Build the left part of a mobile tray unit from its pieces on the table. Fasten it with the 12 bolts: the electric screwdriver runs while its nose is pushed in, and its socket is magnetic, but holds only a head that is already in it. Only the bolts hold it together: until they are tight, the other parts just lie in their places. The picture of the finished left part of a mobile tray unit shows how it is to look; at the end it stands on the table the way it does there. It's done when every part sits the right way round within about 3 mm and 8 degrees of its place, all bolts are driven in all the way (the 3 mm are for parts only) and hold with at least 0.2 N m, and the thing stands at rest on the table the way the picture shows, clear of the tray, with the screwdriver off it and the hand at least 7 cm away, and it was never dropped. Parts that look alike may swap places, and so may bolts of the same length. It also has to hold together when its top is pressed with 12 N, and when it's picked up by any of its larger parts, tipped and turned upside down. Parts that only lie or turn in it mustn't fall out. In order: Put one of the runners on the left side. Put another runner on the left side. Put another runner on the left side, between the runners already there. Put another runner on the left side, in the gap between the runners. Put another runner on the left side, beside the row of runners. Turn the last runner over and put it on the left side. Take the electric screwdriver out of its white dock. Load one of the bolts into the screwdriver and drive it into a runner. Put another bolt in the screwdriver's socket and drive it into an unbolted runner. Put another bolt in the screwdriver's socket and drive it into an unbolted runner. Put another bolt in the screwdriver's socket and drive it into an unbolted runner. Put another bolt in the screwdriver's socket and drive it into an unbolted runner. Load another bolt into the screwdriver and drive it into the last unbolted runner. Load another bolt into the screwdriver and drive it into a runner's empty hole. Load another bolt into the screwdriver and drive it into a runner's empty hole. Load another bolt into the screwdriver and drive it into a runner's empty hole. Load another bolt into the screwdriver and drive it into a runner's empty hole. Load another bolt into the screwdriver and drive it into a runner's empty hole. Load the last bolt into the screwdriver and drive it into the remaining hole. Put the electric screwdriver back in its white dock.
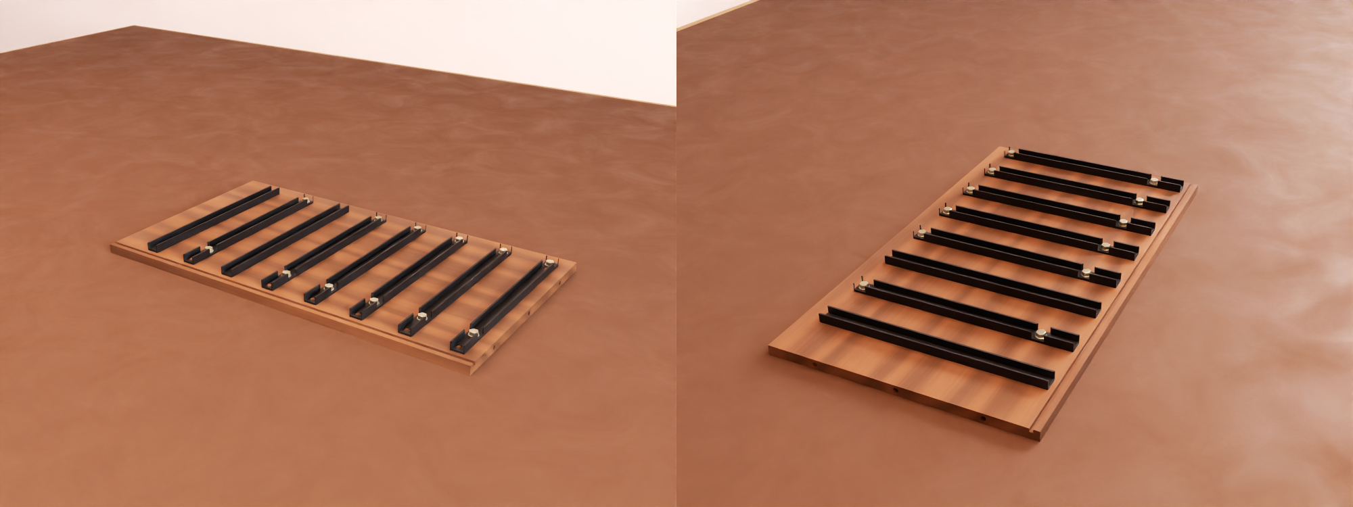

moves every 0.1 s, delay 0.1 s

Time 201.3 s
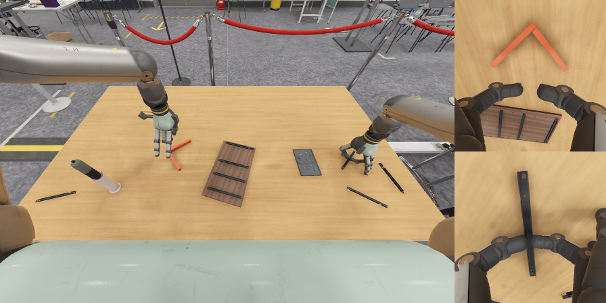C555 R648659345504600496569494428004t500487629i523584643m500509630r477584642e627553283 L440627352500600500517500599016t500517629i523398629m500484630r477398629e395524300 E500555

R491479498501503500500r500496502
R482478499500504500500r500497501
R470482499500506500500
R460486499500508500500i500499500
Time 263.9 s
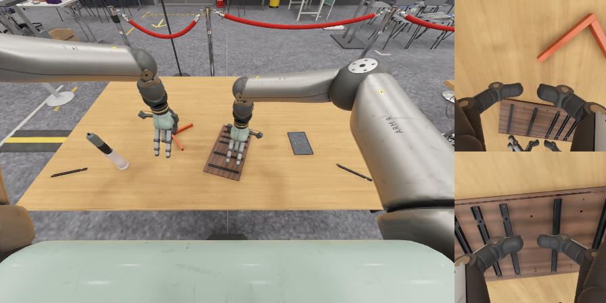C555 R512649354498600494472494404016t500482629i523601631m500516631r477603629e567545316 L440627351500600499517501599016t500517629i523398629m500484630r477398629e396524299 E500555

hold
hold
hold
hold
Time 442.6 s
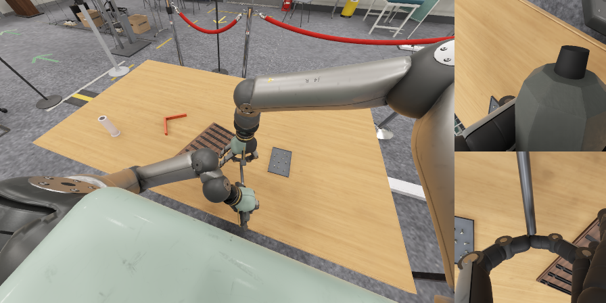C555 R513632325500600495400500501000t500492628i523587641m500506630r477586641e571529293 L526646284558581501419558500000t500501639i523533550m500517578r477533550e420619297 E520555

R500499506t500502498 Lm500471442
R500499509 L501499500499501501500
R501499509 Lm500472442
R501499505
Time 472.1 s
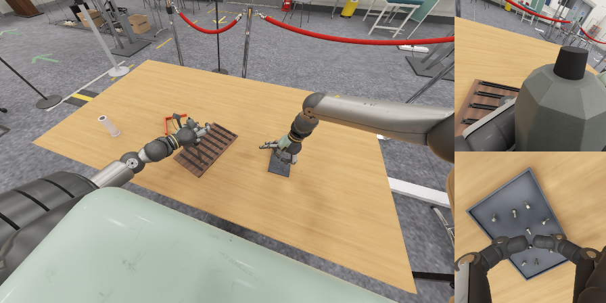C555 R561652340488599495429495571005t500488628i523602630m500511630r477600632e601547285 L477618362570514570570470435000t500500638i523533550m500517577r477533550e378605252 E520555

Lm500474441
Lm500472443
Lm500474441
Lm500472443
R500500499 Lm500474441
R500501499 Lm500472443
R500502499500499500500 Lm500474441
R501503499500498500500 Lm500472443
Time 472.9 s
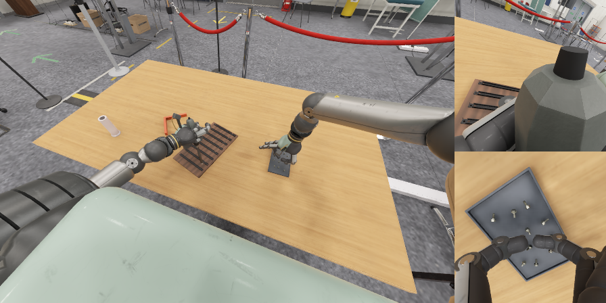C555 R561653340488599495429495571005t500488628i523602630m500511630r477600632e601548285 L477618362570514570570470435000t500500638i523533550m500517577r477533550e378605252 E520555

R501504499501498500500 Lm500474441
R500505499501498500500 Lm500472443
R501505499500498500500 Lm500474441
R501504499500498500500 Lm500472443
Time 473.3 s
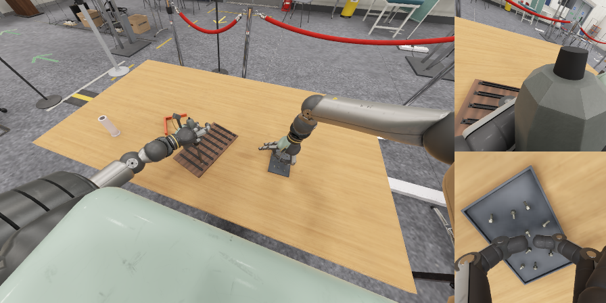C555 R560655340488599495427495569005t500488628i523602630m500511630r477600632e601549285 L477618362570514570570470435000t500500638i523533550m500517577r477533550e378605252 E520555

R500504499 Lm500474441
R500504499 Lm500472443
R500504499 Lm500474441
R500503498 Lm500472443
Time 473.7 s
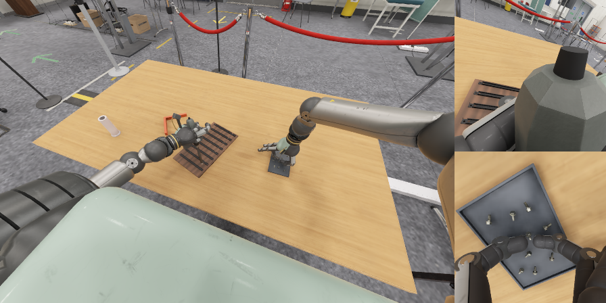C555 R561657340488599495426495567005t500488628i523602630m500511630r477600632e600550285 L477618362570514570570470435000t500500638i523533550m500517577r477533550e378605252 E520555

R500502498 Lm500474441
R500499499t500499501 Lm500472443
Lm500474441
Lm500472443
Rt500499501 Lm500474441
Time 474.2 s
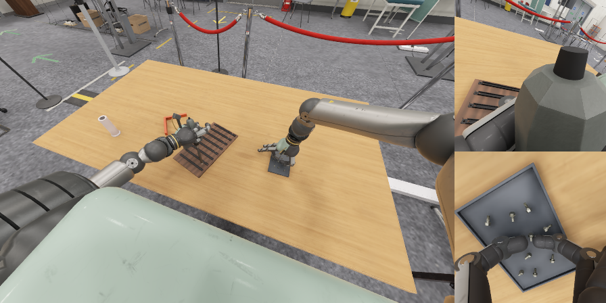C555 R560658340488599495426495567005t500488628i523602630m500511630r477600632e600550286 L477618362570514570570470435000t500500638i523533550m500517577r477533550e379605252 E520555

Lm500472443
Rt500499501 Lm500474441
Lm500472443
Lm500474441
Lm500472443
Lm500474441
Lm500472443
Rt500498501 Lm500474441
Lm500472443
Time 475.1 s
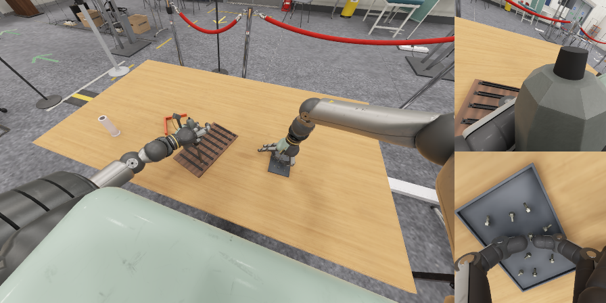C555 R560657340488599495426495567006t500488629i523602630m500511630r477600632e600550286 L477618362570514570570470435000t500500638i523533550m500517577r477533550e379605252 E520555

Lm500474441
Lm500472443
Lm500474441
Lm500472443
Lm500474441
Lm500472443
Lm500474441
Lm500472443
Rt500499501 Lm500474441
Lm500472443
Lm500474441
Lm500472443
Lm500474441
Lm500472443
Lm500474441
Rt500499502 Lm500472443
Lm500474441
Lm500472443
Lm500474441
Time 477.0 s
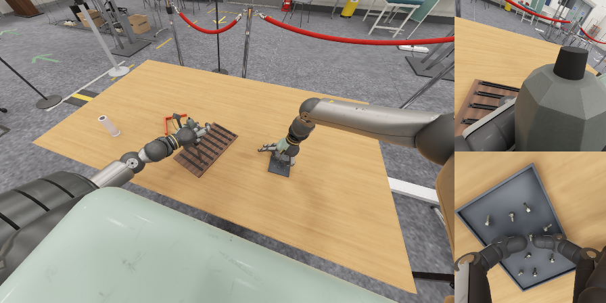C555 R560657340488599495426495567006t500487629i523602630m500511630r477600632e600550286 L477618362570514570570470435000t500500638i523533550m500517577r477533550e379605252 E520555

Rt500499501 Lm500472443
Lm500474441
Lm500472443
Lm500474441
Lm500472443
Lm500474441
Lm500472443
Lm500474441
Lm500472443
Lm500474441
Lm500472443
Lm500474441
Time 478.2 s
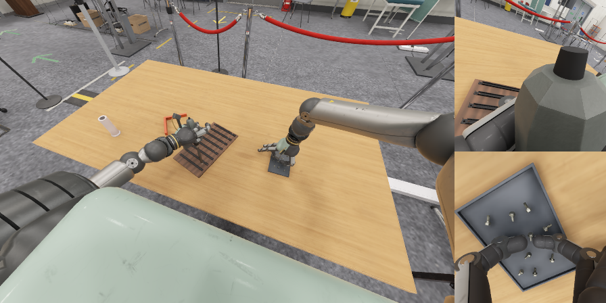C555 R560657340488599495426495567006t500487629i523602630m500511630r477600632e600550286 L477618362570514570570470435000t500500638i523533550m500517577r477533550e379605252 E520555

Lm500472443
Lm500474441
Rt500499500 Lm500472443
Lm500474441
Lm500472443
Lm500474441
Lm500472443
Rt500499501 Lm500474441
Lm500472443
Lm500474441
Lm500472443
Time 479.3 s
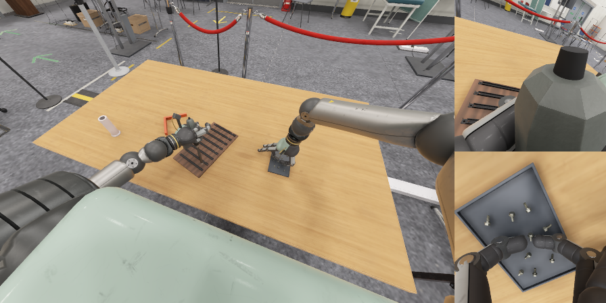C555 R560657340488599495426495567006t500487629i523602630m500511630r477600632e600550286 L477618362570514570570470435000t500500638i523533550m500517577r477533550e379605252 E520555

Lm500474441
Lm500472443
Lm500474441
Lm500472443
Lm500474441
Lm500472443
Lm500474441
Lm500472443
Lm500474441
Lm500472443
Lm500474441
Lm500472443
Lm500474441
Lm500472443
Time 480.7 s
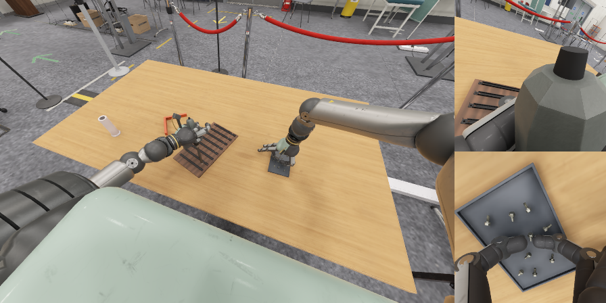C555 R560657340488599495426495567006t500487629i523602630m500511630r477600632e600550286 L477618362570514570570470435000t500500638i523533550m500517577r477533550e379605252 E520555

Rt500499502 Lm500474441
Lm500472443
Lm500474441
Rt500499501 Lm500472443
Lm500474441
Lm500472443
Lm500474441
Lm500472443
Lm500474441
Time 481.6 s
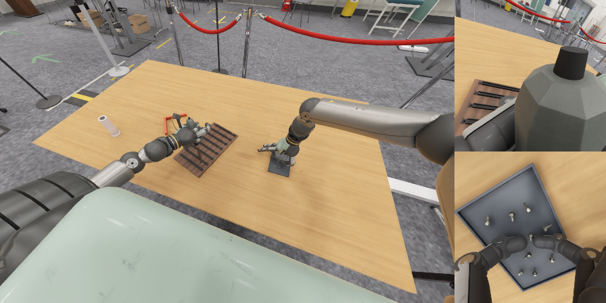C555 R560657340488599495426495567006t500487629i523602630m500511630r477600632e600550286 L477618362570514570570470435000t500500638i523533550m500517577r477533550e379605252 E520555

Lm500472443
Lm500474441
Lm500472443
Lm500474441
Lm500472443
Lm500474441
Lm500472443
Rt500499500 Lm500474441
Lm500472443
Lm500474441
Lm500472443
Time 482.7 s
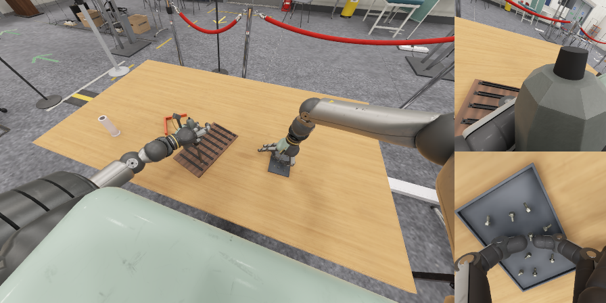C555 R560657340488599495426495567006t500487629i523602630m500511630r477600632e600550286 L477618362570514570570470435000t500500638i523533550m500517577r477533550e379605252 E520555

Lm500474441
Rt500499501 Lm500472443
Lm500474441
Lm500472443
Lm500474441
Lm500472443
Lm500474441
Lm500472443
Lm500474441
Lm500472443
Lm500474441
Lm500472443
Lm500474441
Lm500472443
Lm500474441
Lm500472443
Lm500474441
Lm500472443
Lm500474441
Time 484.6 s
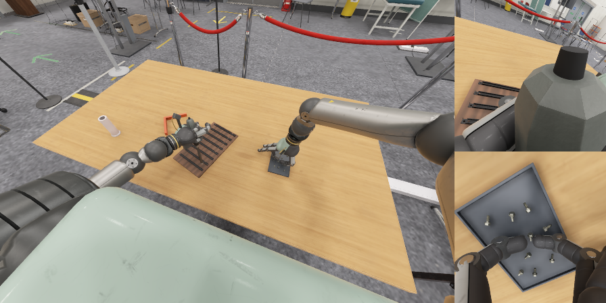C555 R560657340488599495426495567006t500487629i523602630m500511630r477600632e600550286 L477618362570514570570470435000t500500638i523533550m500517577r477533550e379605252 E520555

Lm500472443
Rt500500502 Lm500474441
Lm500472443
L500499499m500474441
Rt500499501 L500500500m500472443
L499501500m500474441
L499502500m500472443
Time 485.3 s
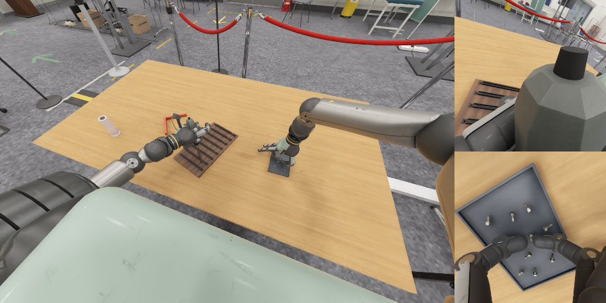C555 R561657340488599495426495567005t500488629i523602630m500511630r477600632e600550286 L477619362570514570570470435000t500500638i523533550m500517577r477533550e379605252 E520555

L499503500m500474441
L499503500m500472443
L500503500m500474441
L500503499m500472443
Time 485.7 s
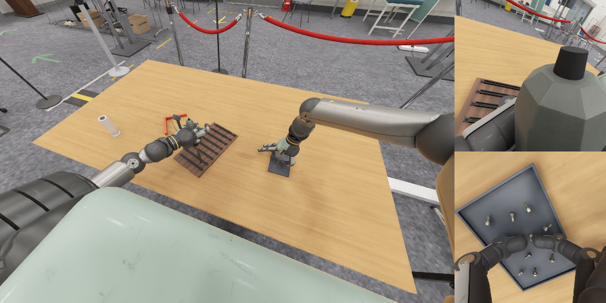C555 R561657340488599495426495567006t500488629i523602630m500511630r477600632e600550286 L476620363570514570570470435000t500500638i523533550m500517577r477533550e379606252 E520555

L500503499m500474441
L501503499m500472443
R500499499t500499500 L501498498m500474441
Lm500472443
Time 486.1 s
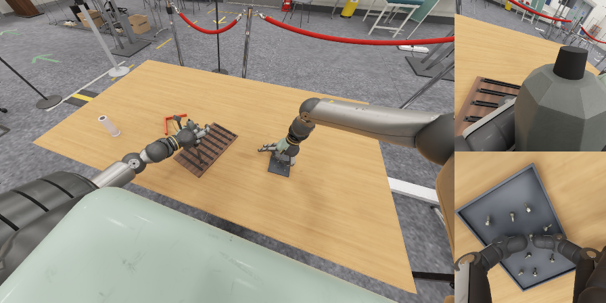C555 R560657340488599495426495567006t500488629i523602630m500511630r477600632e600550286 L476622363570515570570470436000t500500638i523533550m500517577r477533550e379606252 E520555

Lm500474441
Rt500499500 Lm500472443
Lm500474441
L500498499500500500500m500472443
Rt500501500 Lm500474441
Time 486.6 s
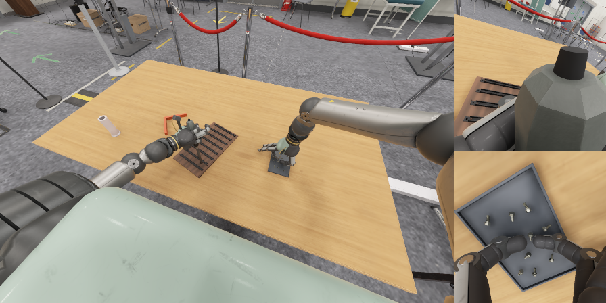C555 R560657340488599495426495567007t500487629i523602630m500511630r477600632e600550286 L476621363570514570570470435000t500500638i523533550m500517577r477533550e379606251 E520555

Lm500472443
Lm500474441
Lm500472443
Lm500474441
Lm500472443
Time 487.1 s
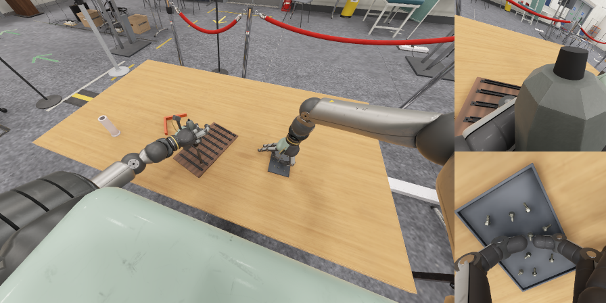C555 R560657340488599495426495567006t500487629i523602630m500511630r477600632e600550286 L476621363570514570570470435000t500500638i523533550m500517577r477533550e379606251 E520555

Lm500474441
Lm500472443
Lm500474441
Lm500472443
Lm500474441
Lm500472443
Lm500474441
Lm500472443
Lm500474441
L501497498m500472443
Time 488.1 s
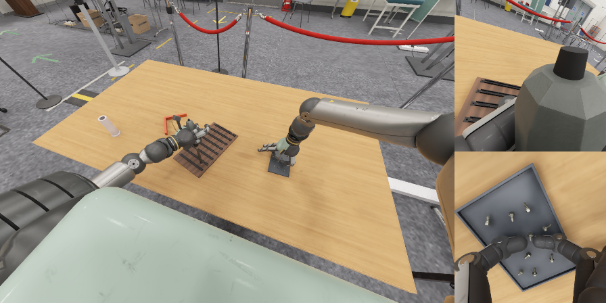C555 R560657340488599495426495567006t500488629i523602630m500511630r477600632e600550286 L476621363570514570570470435000t500500638i523533550m500517577r477533550e379606251 E520555

L501494498m500474441
L502493500m500472443
L505493503m500474441
L507496505m500472443
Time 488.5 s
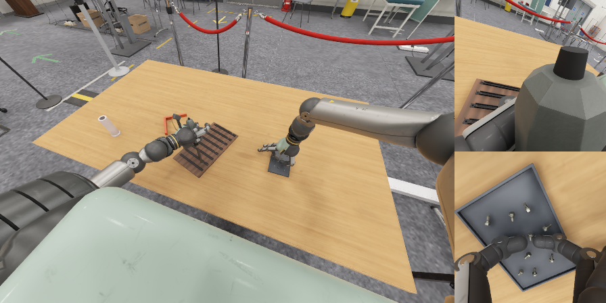C555 R560657340488599495426495567006t500488629i523602630m500511630r477600632e600550286 L476619363570514570570470435000t500500638i523533550m500517577r477533550e379606252 E520555

L507499505m500474441
L505500503m500472443
Lm500474441
Lm500472443
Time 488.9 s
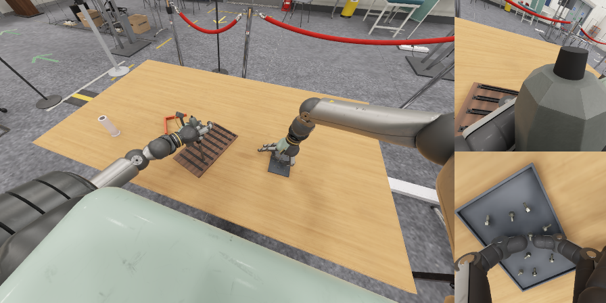C555 R560657340488599495426495567006t500488629i523602630m500511630r477600632e600550285 L479619365570514570570470435000t500500638i523533550m500517577r477533550e381608255 E520555

L500499498m500474441
Lm500472443
Lm501474441
Lm500472443
Lm501474441
Lm500472443
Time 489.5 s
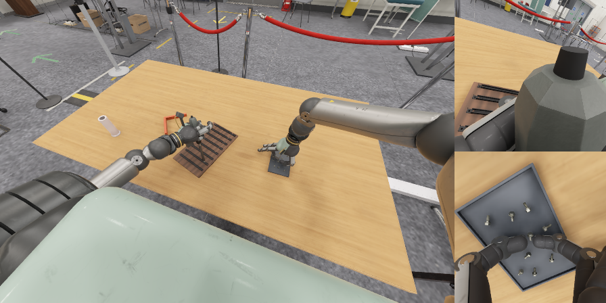C555 R560657340488599495426495567006t500488629i523602630m500511630r477600632e600550286 L479619365570514570570470435000t500500638i523533550m500517577r477533550e381608255 E520555

Lm501474441
Lm500472443
Lm501474441
Lm500472443
Lm501474441
Lm500472443
Lm501474441
Lm500472443
Lm501474441
Lm500472443
Lm501474441
Lm500472443
Lm501474441
Lm500472443
Lm501474441
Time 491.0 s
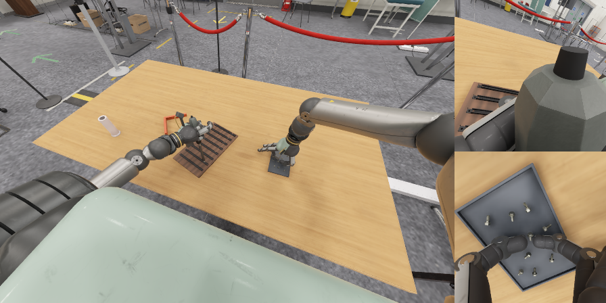C555 R560657340488599495426495567006t500488629i523602630m500511630r477600632e600550286 L479619365570514570570470435000t500500638i523533550m500517577r477533550e381608255 E520555

Lm500472443
Lm501474441
Lm500472443
Lm501474441
Lm500472443
Lm501474441
Lm500472443
Lm501474441
Lm500472443
Lm501474441
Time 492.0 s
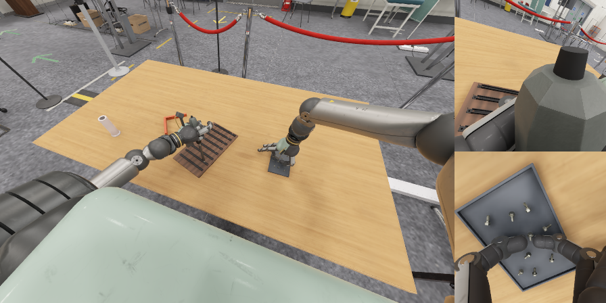C555 R560657340488599495426495567006t500488629i523602630m500511630r477600632e600550286 L479619365570514570570470435000t500500638i523533550m500517577r477533550e381608255 E520555

Lm500472443
Lm501474441
Lm500472443
Lm501474441
Lm500472443
Lm501474441
Lm500472443
Lm501474441
Lm500472443
Lm501474441
Lm500472443
Lm501474441
Lm500472443
Lm501474441
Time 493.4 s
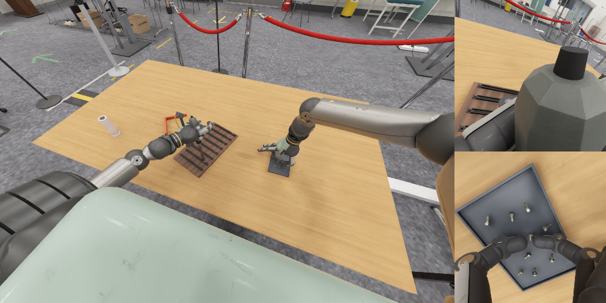C555 R560657340488599495426495567006t500488629i523602630m500511630r477600632e600550286 L479619365570514570570470435000t500500638i523533550m500517577r477533550e381608255 E520555

Lm500472443
Lm501474441
Lm500472443
Lm501474441
Lm501472443
Lm501474441
Lm501472443
Lm501474441
Lm501472443
Lm501474441
Lm501472443
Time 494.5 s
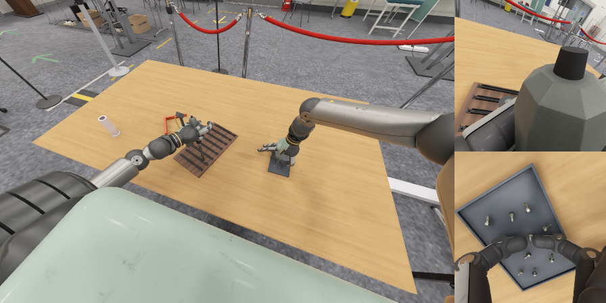C555 R560657340488599495426495567006t500488629i523602630m500511630r477600632e600550286 L479619365570514570570470435000t500500638i523533550m500517577r477533550e381608255 E520555

Lm501474441
Lm501472443
Lm501474441
Lm501472443
Lm501474441
Lm501472443
Lm501474441
Lm501472443
Lm501474441
Lm501472443
Lm501474441
Lm501472443
Lm501474441
Li499455470m501472443
Li499455470m501474441
Lm501472443
Lm501474441
Lm501472443
Lm501474441
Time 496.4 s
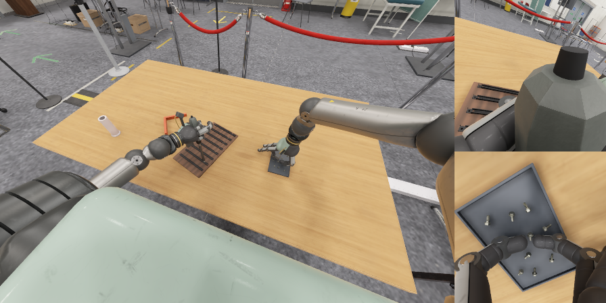C555 R560657340488599495426495567006t500488629i523602630m500511630r477600632e600550286 L479619365570514570570470435000t500500638i523533550m500517577r477533550e381608255 E520555

Lm501472443
Li499455470m501474441
Li499455470m501472443
L500499498499500500500i499455470m501474441
L500500498i499455470m501472443
L501502498i499455470m501474441
L501503498i499455470m501472443
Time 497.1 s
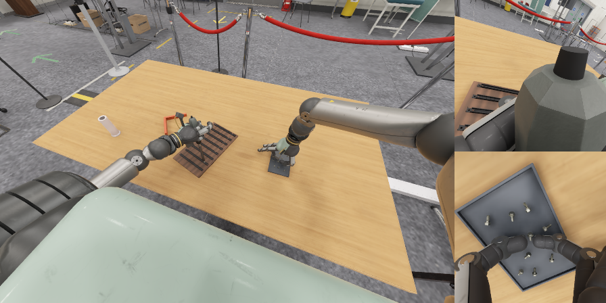C555 R560657340488599495426495567006t500488629i523602630m500511630r477600632e600550286 L479620365571514570570469435000t500500638i523533550m500517577r477533550e381608254 E520555

L501503497i499455470m501474441
L500503497i499455470m501472443
L500498499i499455470m501474441
L501498499i499455470m501472443
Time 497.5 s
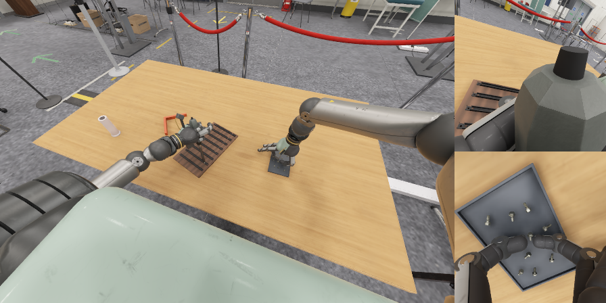C555 R560657340488599495426495567006t500488629i523602630m500511630r477600632e600550286 L479621365571514569570469435000t500500638i523533550m500517577r477533550e381608254 E520555

Li499455470m501474441
Li499455470m501472443
L500498498i499455470m501474441
Li499455470m501472443
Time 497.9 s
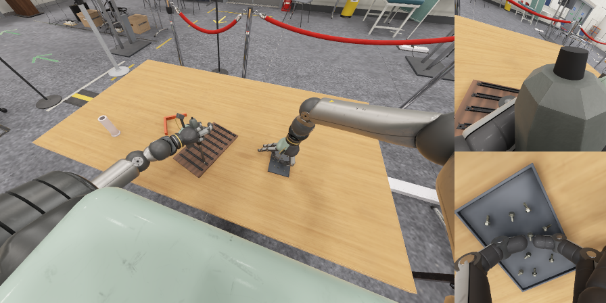C555 R560657340488599495426495567006t500488629i523602630m500511630r477600632e600550286 L479621365571514570570469435000t500500638i523533550m500517577r477533550e381608254 E520555

Li499455470m501474441
Li499455470m501472443
Li499455470m501474441
Li499455470m501472443
Li499455470m501474441
Li499455470m501472443
Li499455470m501474441
Li499455470m501472443
Li499455470m501474441
Li499455470m501472443r501453470
Li499455470m501474441r501453470
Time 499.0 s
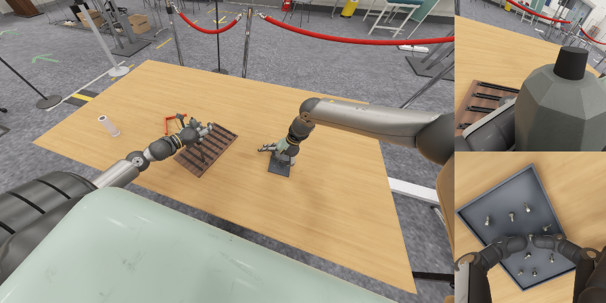C555 R560657340488599495426495567006t500488629i523602630m500511630r477600632e600550286 L479621365571514570570469435000t500500638i523533550m500517577r477533550e381608254 E520555

Li499455470m501472443r501453470
Li499455470m501474441r501453470
Li499455470m501472443r501453470
Li499455470m501474441r501453470
Li499455470m501472443r501453470
Li499455470m501474441r501453470
Li499455470m501472443r501453470
Li499455470m501474441r501453470
Li499455470m501472443r501453470
Li499455470m501474441r501453470
Li499455470m501472443r501453470
Li499455470m501474441r501453470
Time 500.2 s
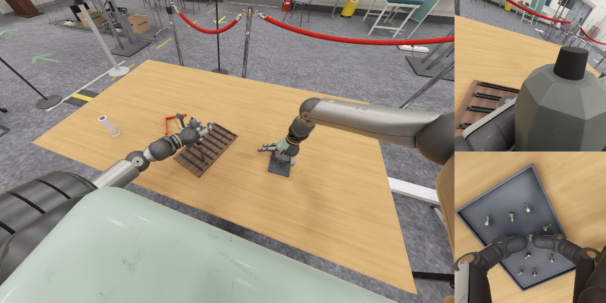C555 R560657340488599495426495567006t500488629i523602630m500511630r477600632e600550286 L479621365571514570570469435000t500500638i523533550m500517577r477533550e381608254 E520555

Li499455470m501472443r501453470
Li499455470m501474441r501453470
Li499455470m501472443r501453470
Li499455470m501474441r501453470
Li499455470m501472443r501453470
Li499455470m501474441r501453470
Li499455470m501472443r501453470
Li499455470m501474441r501453470
